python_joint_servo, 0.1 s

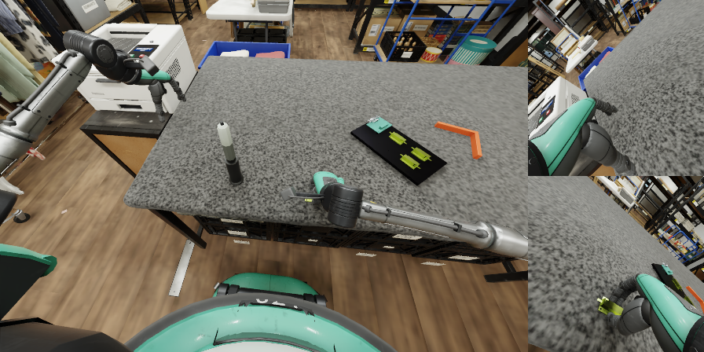R joints 55 52 -85 130 11 -81 87, 403 -110 16, 5 -1 -100, 100 -6 5, 17, tips 15 32 124, 24 63 125, 6 64 125, -10 40 66, -21 39 60. L joints 50 57 -30 92 60 -70 8, 595 348 162, 0 0 -100, -98 18 0, 95, tips 15 9 124, 23 -101 126, 6 -103 125, -10 -40 66, -21 -39 60. Torso joints 231. Base. Camera 136 8 509, 55 7 -83, 10 -99 -1
right.servo_j([0.964, 0.901, -1.480, 2.268, 0.196, -1.419, 1.522])
right.gripper.move(0.017)
right.move_thumb(0.015, 0.032, 0.124)
right.move_index(0.024, 0.063, 0.125)
right.move_middle(0.006, 0.064, 0.125)
right.move_ring(-0.010, 0.040, 0.066)
right.move_little(-0.021, 0.039, 0.060)
left.servo_j([0.871, 0.986, -0.520, 1.606, 1.048, -1.225, 0.141])
left.gripper.move(0.095)
left.move_thumb(0.015, 0.009, 0.124)
left.move_index(0.023, -0.101, 0.126)
left.move_middle(0.006, -0.103, 0.125)
left.move_ring(-0.010, -0.040, 0.066)
left.move_little(-0.021, -0.039, 0.060)
torso.move(0.231)
base.move(0.000, 0.000, 0.000)

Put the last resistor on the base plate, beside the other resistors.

right.move_thumb(0.015, 0.033, 0.125)
right.move_index(0.024, 0.061, 0.126)
right.move_middle(0.006, 0.062, 0.125)
left.move_thumb(0.015, 0.008, 0.124)
left.move_index(0.023, -0.102, 0.126)
left.move_middle(0.006, -0.102, 0.126)
left.move_little(-0.021, -0.039, 0.059)
